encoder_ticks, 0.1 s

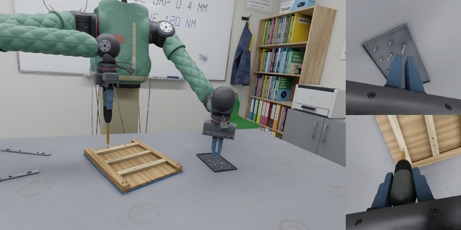R joints 73 44 -86 119 -104 89 -30, 643 -117 199, 0 0 -100, 97 26 0, 31. L joints 35 28 -34 89 41 -106 173, 816 261 52, -4 2 -100, -60 -80 1, 7. Torso joints 755. Camera 1452 -152 362, -91 33 -23, 33 94 7
2884,2547,1069,3405,861,3059,1708,31,2450,2371,1664,3065,2518,838,4017,7,755

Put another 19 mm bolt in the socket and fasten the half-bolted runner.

2884,2543,1069,3403,860,3059,1709,0,2450,2371,1664,3065,2518,838,4017,9,755
